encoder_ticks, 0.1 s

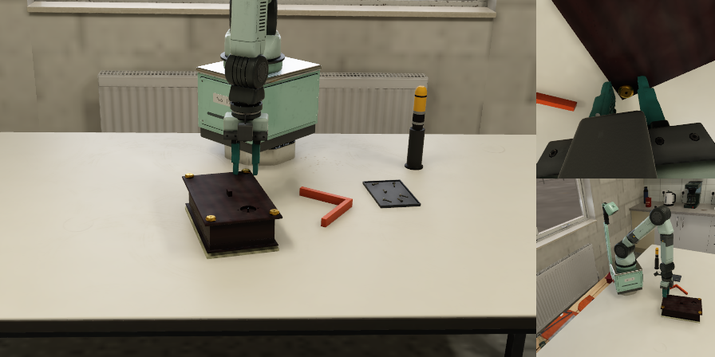R joints 46 40 -3 136 26 5 -26, 214 -275 92, 0 0 -100, -76 -65 0, 32. Camera 1315 -1418 710, -62 69 -38, 74 68 2
2570,2505,2012,3593,2349,2100,1757,32

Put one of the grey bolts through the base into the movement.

2571,2505,2012,3593,2349,2100,1757,34
